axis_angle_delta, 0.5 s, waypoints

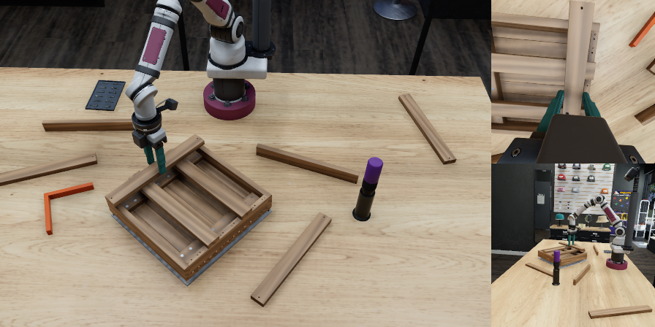R 390 -161 123, 0 -1 -100, -66 -75 0, 37. Camera 1241 123 1080, -67 -4 -74, -5 100 -1

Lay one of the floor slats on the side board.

position: 1.5 2.9 3.2; rotation: 0.01 0.00 1.00 26.0; gripper: 0.0
